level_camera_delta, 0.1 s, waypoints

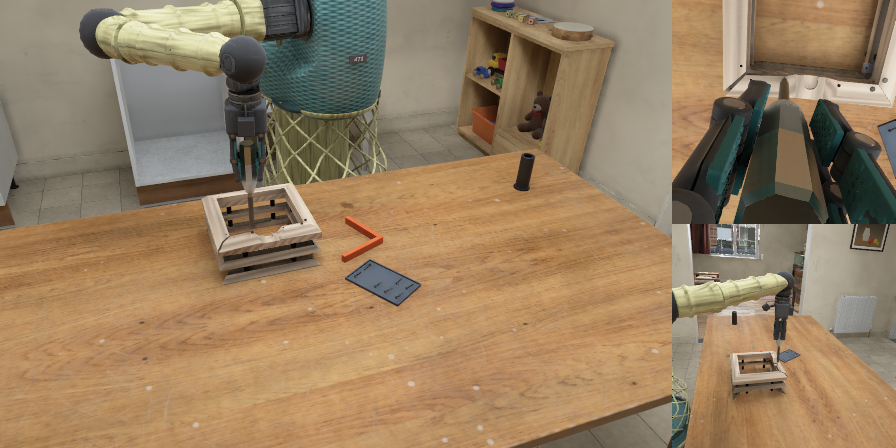R -176 547 1065, -3 100 0, 99 3 14, 31. Base. Camera 816, 1 54 84, 100 -1 0

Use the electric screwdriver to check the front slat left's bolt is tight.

R507485504500500500469 B500500500
